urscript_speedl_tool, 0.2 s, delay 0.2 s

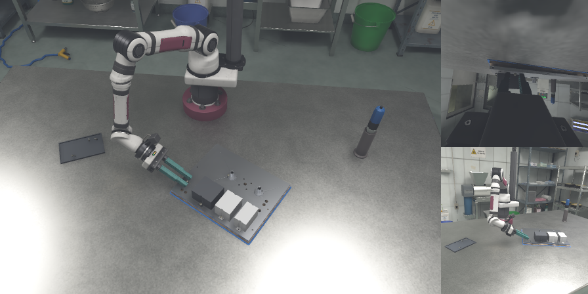R -108 936 674, 80 47 -37, 42 0 91, 19. Camera 965, 0 76 65, 100 0 0

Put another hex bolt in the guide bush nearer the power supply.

speedl(in_tool([-0.002, 0.000, -0.001, 0.00, 0.00, 0.00]), a=5)
rq_move(255)
